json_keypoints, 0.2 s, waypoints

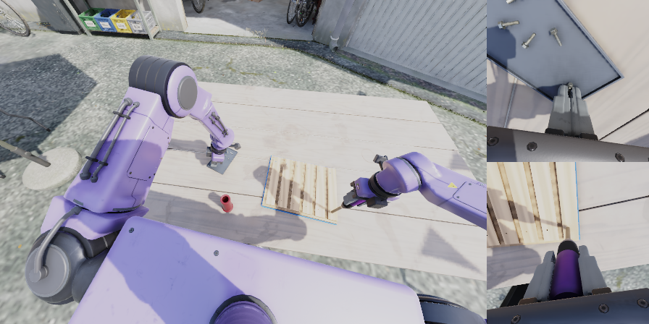R 355 -305 935, 0 0 -100, 7 -100 0, 30. L 466 244 780, -11 28 -95, -94 -35 0, 4. Base. Camera 116 15 1466, 49 11 -86, 22 -97 0
{"right": {"points": [355.3, -305.6, 1054.6, 353.1, -280.3, 934.7, 356.7, -330.4, 934.6]}, "left": {"points": [479.2, 209.6, 894.8, 455.2, 239.6, 780.5, 477.3, 247.8, 780.4]}, "base": [0.0, 0.0, 0.000]}

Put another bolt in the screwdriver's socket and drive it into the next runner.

{"right": {"points": [355.1, -305.1, 1055.6, 353.5, -285.0, 935.5, 356.4, -325.6, 935.6]}, "left": {"points": [476.5, 216.6, 894.9, 453.6, 239.2, 778.6, 478.8, 248.5, 778.5]}}
